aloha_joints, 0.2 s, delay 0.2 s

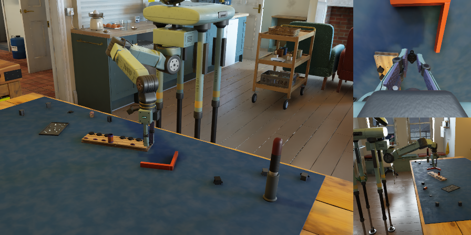R joints 15 111 -107 86 -67 75 134, 748 249 78, 1 0 -100, 93 36 1, 21. Torso joints 619. Base. Camera 1796 1035 707, -79 -49 -37, -53 85 2
[0.264, 1.941, -1.866, 1.493, -1.176, 1.317, 2.333, 0.18, 0.619, 0.000, 0.000, 0.000]

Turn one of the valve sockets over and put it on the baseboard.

[0.507, 1.920, -1.728, 1.844, -1.270, 1.334, 2.518, 0.10, 0.619, 0.000, 0.000, 0.000]
